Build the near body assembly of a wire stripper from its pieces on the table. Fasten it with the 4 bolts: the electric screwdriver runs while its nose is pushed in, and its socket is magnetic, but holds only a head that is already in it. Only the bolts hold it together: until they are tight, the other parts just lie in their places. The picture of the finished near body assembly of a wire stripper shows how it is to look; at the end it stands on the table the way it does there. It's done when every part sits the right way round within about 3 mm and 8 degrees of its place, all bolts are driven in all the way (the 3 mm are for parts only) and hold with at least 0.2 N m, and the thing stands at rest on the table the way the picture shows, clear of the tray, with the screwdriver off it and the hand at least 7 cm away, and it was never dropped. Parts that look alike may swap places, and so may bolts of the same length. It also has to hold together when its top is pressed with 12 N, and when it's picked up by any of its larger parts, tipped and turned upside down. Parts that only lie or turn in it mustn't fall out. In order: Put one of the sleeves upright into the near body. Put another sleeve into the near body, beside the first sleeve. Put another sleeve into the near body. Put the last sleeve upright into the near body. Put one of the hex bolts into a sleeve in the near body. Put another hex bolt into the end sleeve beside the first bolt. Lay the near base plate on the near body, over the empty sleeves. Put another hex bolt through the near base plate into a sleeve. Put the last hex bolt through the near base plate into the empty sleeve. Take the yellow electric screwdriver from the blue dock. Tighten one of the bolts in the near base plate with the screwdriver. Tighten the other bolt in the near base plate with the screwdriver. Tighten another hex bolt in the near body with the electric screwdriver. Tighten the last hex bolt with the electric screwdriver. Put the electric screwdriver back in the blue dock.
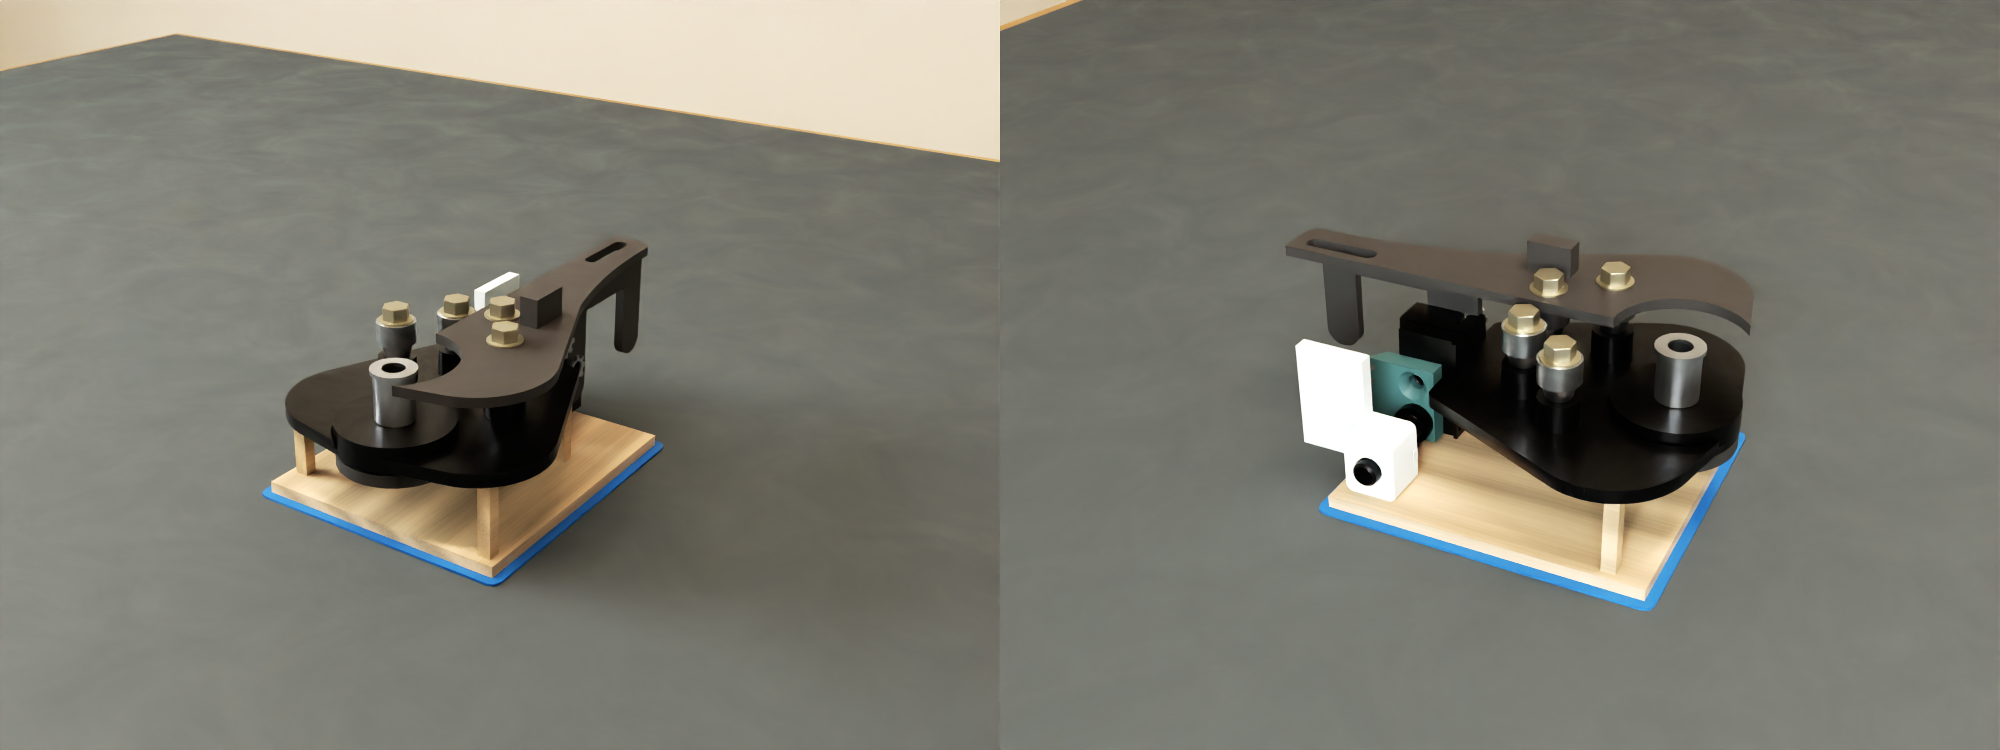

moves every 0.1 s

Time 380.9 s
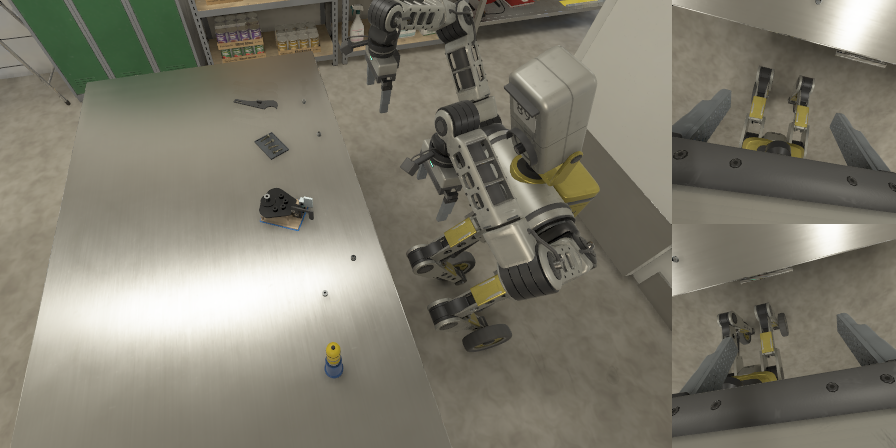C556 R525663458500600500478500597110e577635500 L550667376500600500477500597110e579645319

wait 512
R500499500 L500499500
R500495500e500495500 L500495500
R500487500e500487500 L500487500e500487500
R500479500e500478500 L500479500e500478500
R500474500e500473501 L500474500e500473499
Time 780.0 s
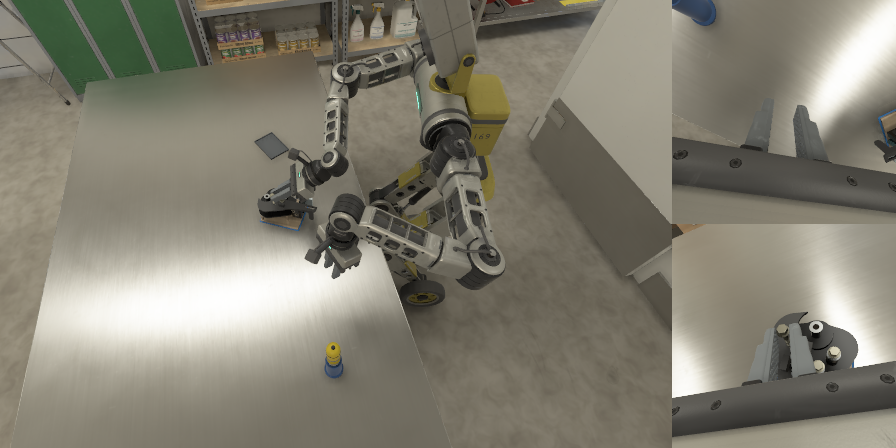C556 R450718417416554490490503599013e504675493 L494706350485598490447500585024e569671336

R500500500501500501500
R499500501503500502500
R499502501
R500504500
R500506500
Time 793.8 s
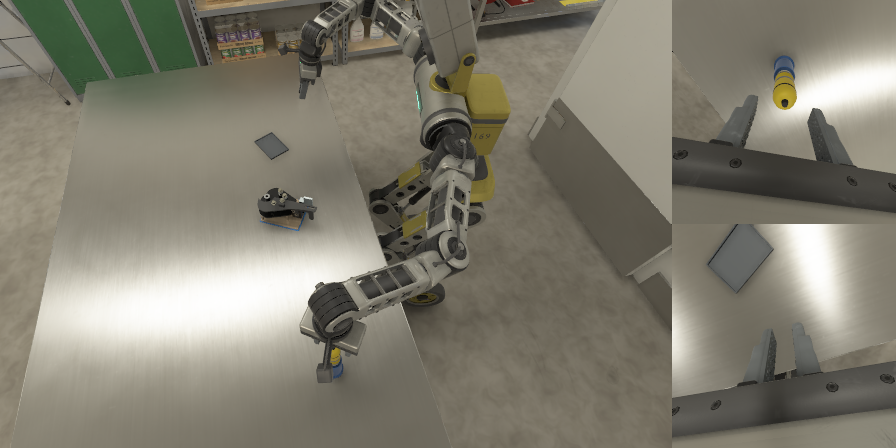C556 R468707520478597497490500599020e526657578 L495694302500600501407500538057e550667339

R503498524501500495500
R501499512501500497500
hold
hold
R500500500
hold
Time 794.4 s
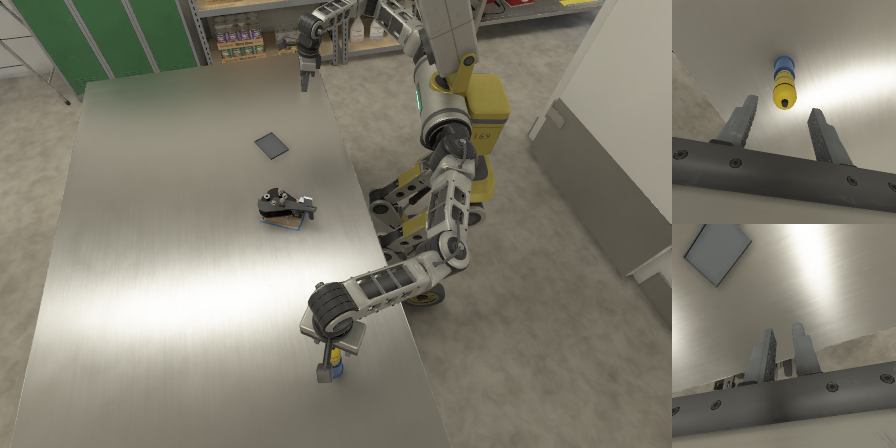C556 R469706527483599498490500599020e528658580 L495694302500600500407500538057e550667339

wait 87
L500503500
L500514500
L500526500
L500529501
L500527501
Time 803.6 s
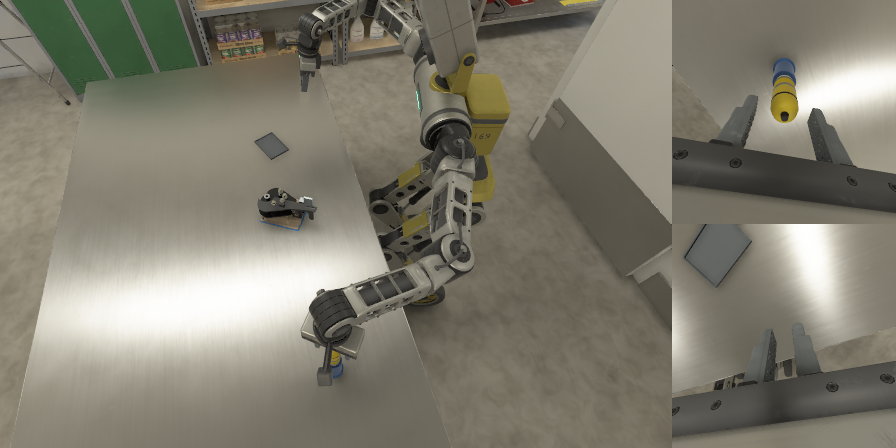C556 R469706527483598498490500599020e528658580 L495702302500600500407500538057e554669338

L500524501500500500500
L500521501
L500518500
L500515500
L500511500
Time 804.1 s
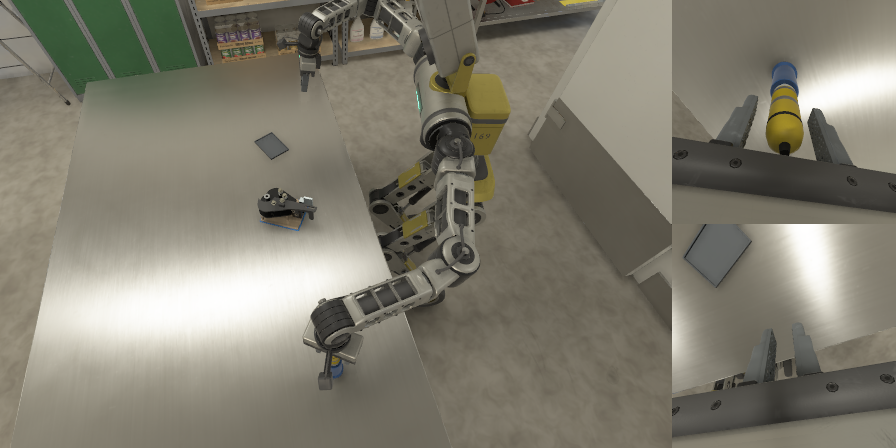C556 R469706527483598498490500599020e528658580 L495713302500600500407500538057e557671337

L500507500500500500460
L500503500500500500460
L500501500500500500460
L500500500500500500490
L500500500500500500490
L500500500500500500490
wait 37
L500498500
L500493500
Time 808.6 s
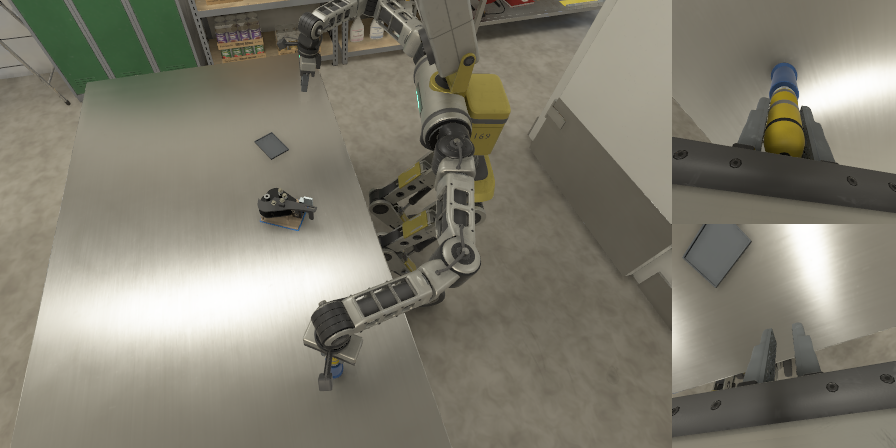C556 R469706527483598498490500599020e528658580 L495715302500600500407500538032e557671337

L500483500
L500471500
L500462500
L500459501
L499461502
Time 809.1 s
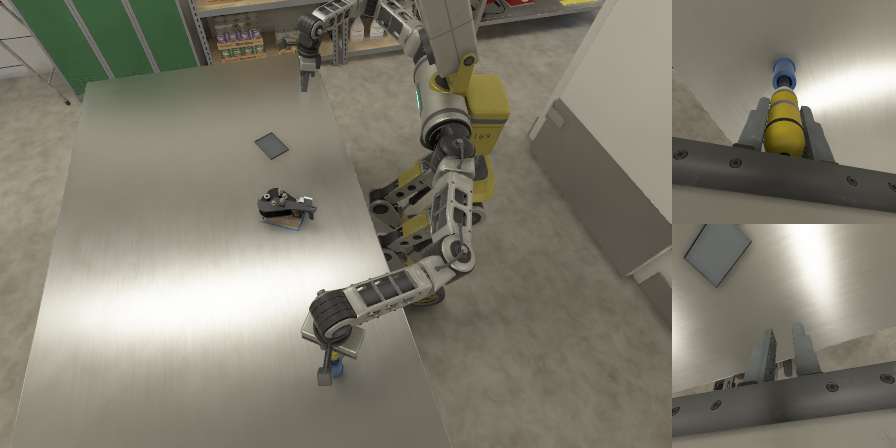C556 R469706527483598498490500599020e528658580 L495702302500600500407500538032e553669338

L497469508
L494477515e497488502
L492483523e504486500
Re500502500 L488489536
L485496547e504497500
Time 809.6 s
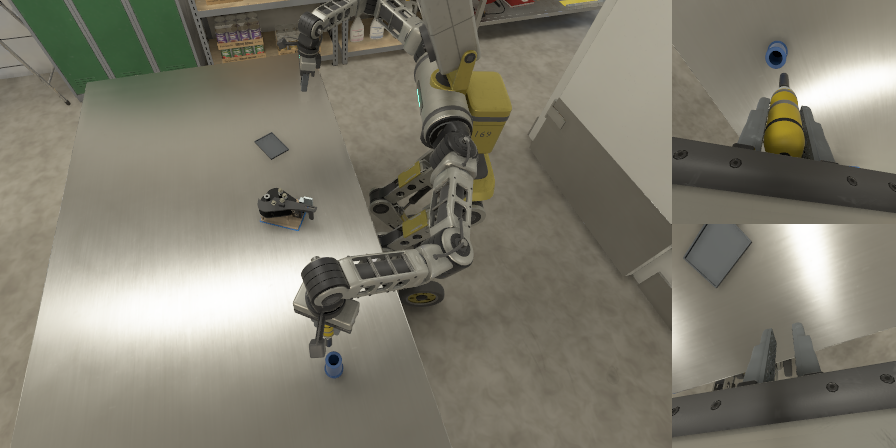C556 R469706527483598498490500599020e528657580 L491688312500600500407500538032e551664338

L483498552
L482498554
L482500555
L482500555
L482500554
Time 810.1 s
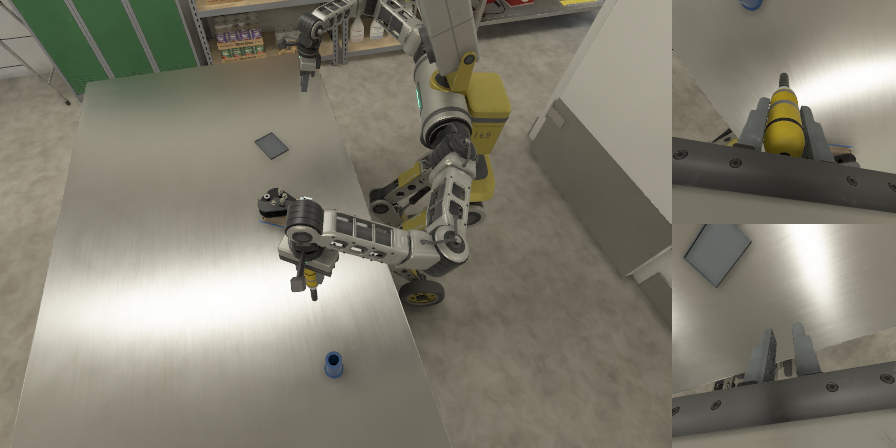C556 R469706527483598498490500599020e528657580 L482688340500600500407500538032e548663339

L482500554e482491508
L482499554
L482498553
L482499553
L482501553
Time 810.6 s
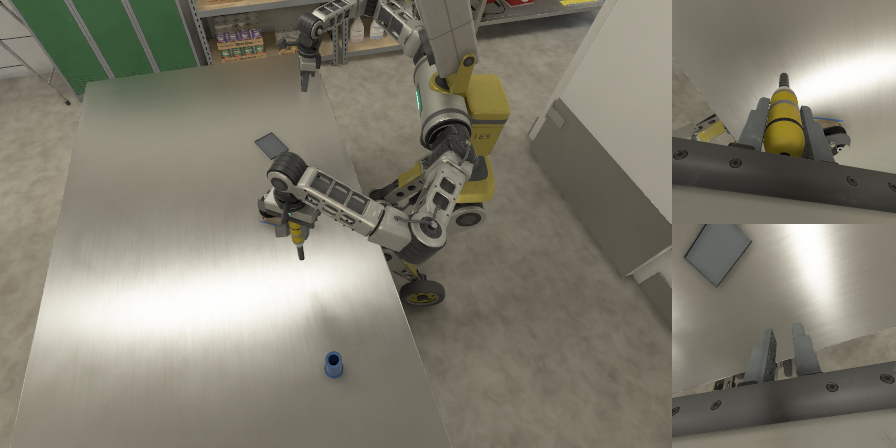C556 R469706527483598498490500599020e528658580 L473688369500600500407500538032e536658345

L482500553
L482500553e471489521
L483500553
L483500553
L482501552
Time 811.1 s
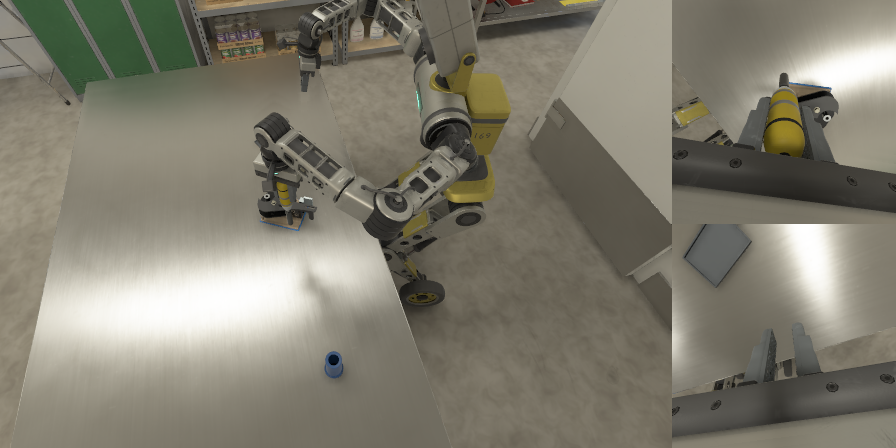C556 R469706527483598498490500599020e528658580 L465689394500600500407500538032e520653357

L482502551
L484504547
L487506538e481496527
L492508524
L496508512
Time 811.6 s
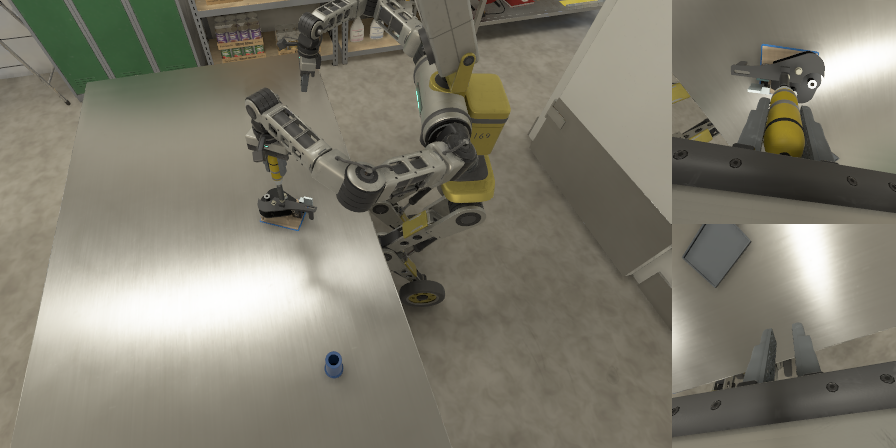C556 R469706527483598498490500599020e528658580 L456692419500600500407500538032e509652372

hold
hold
hold
hold
L500499500
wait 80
L500500500
L500503501
